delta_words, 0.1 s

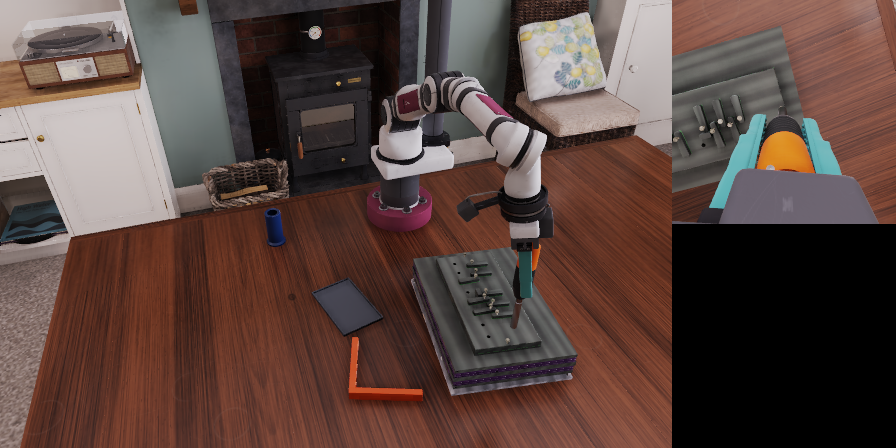R 276 610 656, 16 99 -4, -23 0 -97, 30. Camera 1604, -3 59 81, 100 5 0

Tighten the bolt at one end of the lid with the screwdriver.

R down 4 tipright 1 close 30
